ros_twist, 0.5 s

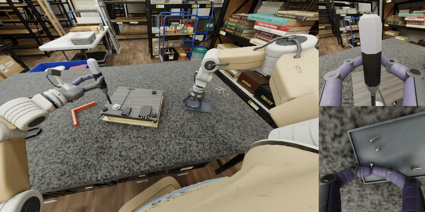R 413 -439 762, 9 4 -100, -82 -57 -9, 0, tips 0 -7 130, 0 7 130. L 581 -9 1011, 57 -82 -6, -82 -57 2, 25, tips 0 21 145, 0 -21 146. Base. Head -29 46. Camera 106 -42 1249, 61 -34 -72, -49 -87 0

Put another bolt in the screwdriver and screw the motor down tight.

right_twist: {linear: {x: -0.016, y: -0.017, z: 0.012}, angular: {x: -0.12, y: 0.05, z: 0.00}}
right_gripper: {position: 0.000}
right_thumb: {thumb_x: 0.000, thumb_y: 0.000, thumb_z: 0.000}
right_index: {index_x: 0.000, index_y: 0.000, index_z: 0.000}
left_twist: {linear: {x: 0.000, y: 0.000, z: 0.000}, angular: {x: 0.00, y: 0.00, z: 0.00}}
left_gripper: {position: 0.010}
left_thumb: {thumb_x: 0.000, thumb_y: 0.000, thumb_z: 0.000}
left_index: {index_x: 0.000, index_y: 0.000, index_z: 0.000}
cmd_vel: {linear: {x: 0.000, y: 0.000}, angular: {z: 0.000}}
head: {pan: 0.00, tilt: 0.00}
